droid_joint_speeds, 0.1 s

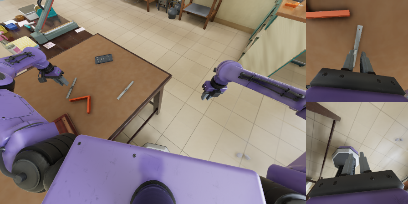R joints 104 56 69 109 -57 -94 -109, 479 -231 111, 0 0 -100, 16 -99 0, 19. L joints 123 64 12 50 -24 -78 0, 445 696 69, 0 1 -100, -20 98 1, 22. Torso joints 693. Base. Camera 114 12 631, 47 9 -88, 19 -98 0

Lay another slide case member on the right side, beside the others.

[0.00, 0.00, 0.00, -0.01, 0.00, 0.00, 0.00, 0.80, -0.24, -0.05, 0.10, -0.13, 0.10, 0.04, -0.07, 0.85, 0.000, 0.000, 0.000, 0.00]
